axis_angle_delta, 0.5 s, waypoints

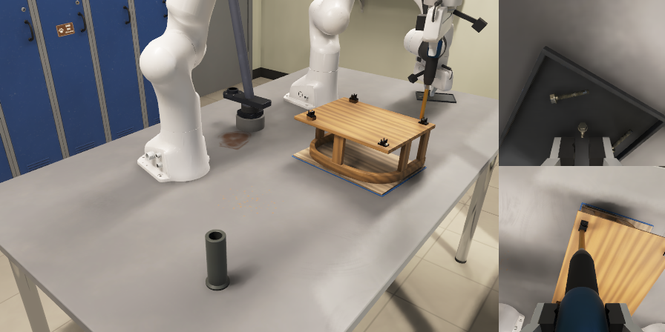R 545 97 339, 2 0 -100, 18 -98 0, 34. L 357 708 20, 0 0 -100, -85 53 0, 10. Camera 939 -1093 620, -58 67 -47, 76 65 0

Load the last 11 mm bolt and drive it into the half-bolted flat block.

right position: 0.0 0.0 -0.2; gripper: 0.0
left position: -0.1 0.1 -0.6; rotation: 0.00 0.00 -1.00 0.5
